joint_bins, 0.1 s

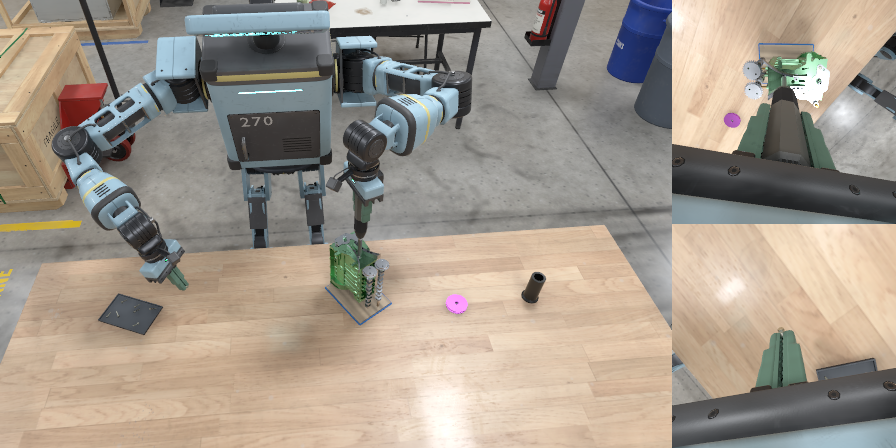R joints 83 57 -85 99 -94 61 -26, 488 -271 108, 11 32 -94, 90 -43 -4, 2. L joints 124 40 -97 96 -77 93 -14, 495 207 348, 0 0 -100, -94 -34 0, 31. Torso joints 476. Base. Camera 1338 77 1191, -69 6 -72, 9 100 0

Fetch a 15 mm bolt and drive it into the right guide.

127 126 132 134 132 123 127 0 128 128 128 128 128 128 128 0 128 128 128 128
